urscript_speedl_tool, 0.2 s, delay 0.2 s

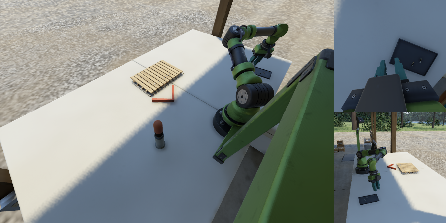R 601 472 773, 2 98 21, 100 0 -6, 26. Camera 1297, 0 80 59, 100 0 0

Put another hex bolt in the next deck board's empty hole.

speedl(in_tool([-0.018, 0.175, 0.040, -0.05, -0.06, 0.28]), a=5)
rq_move(174)
